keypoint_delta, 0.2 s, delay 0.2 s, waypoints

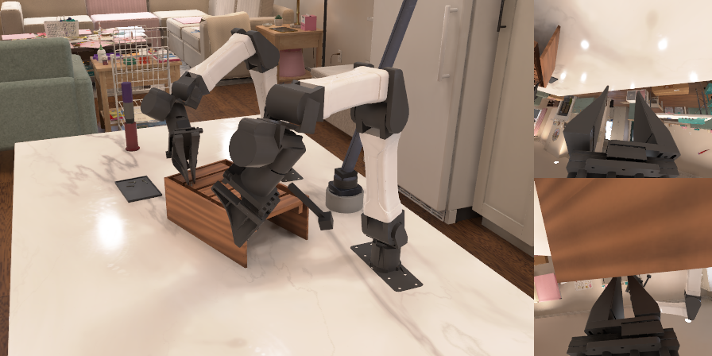R -187 560 1292, 30 49 -82, 94 0 34, 12. L -38 486 882, -56 80 19, -33 -1 -95, 45. Camera 1443, 0 40 92, 100 0 0

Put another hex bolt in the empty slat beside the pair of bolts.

R500498501497502500505501503 L500500501500499500500500499
